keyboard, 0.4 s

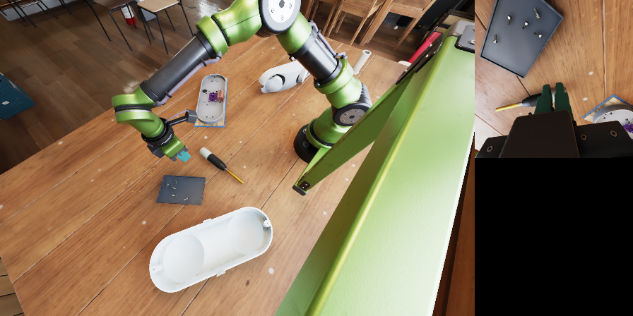R -170 440 245, 13 99 10, -67 1 74, 9. Camera 527, 0 88 47, 100 0 0

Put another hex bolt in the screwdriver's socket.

> a21 s19 k14 q25 j9
